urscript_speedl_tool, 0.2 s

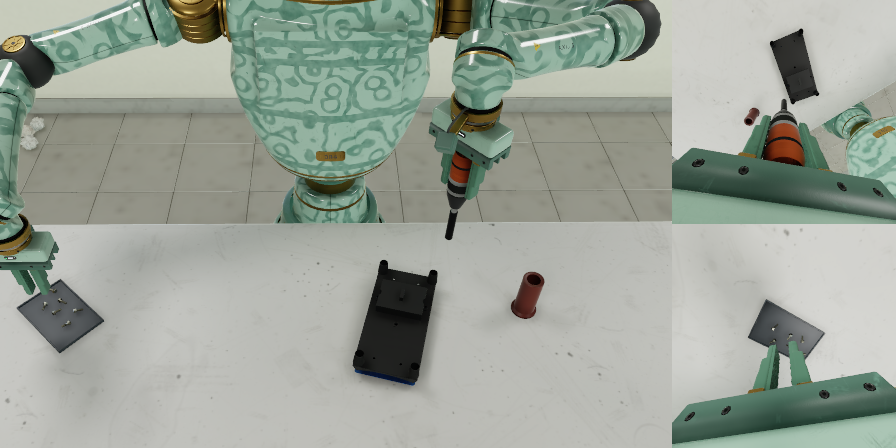R -518 894 698, 0 100 1, -100 0 -2, 15. L 194 659 718, 0 100 0, -67 0 74, 37. Base. Camera 1772, 1 72 69, 100 -1 0

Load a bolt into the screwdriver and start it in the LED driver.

speedl(in_tool([0.002, 0.006, 0.062, 0.00, 0.00, 0.00]), a=5) # right
rq_move(220) # right
speedl(in_tool([0.000, 0.000, 0.000, 0.00, 0.00, 0.00]), a=5) # left
rq_move(255) # left
set_base([0.000, 0.000, 0.00])
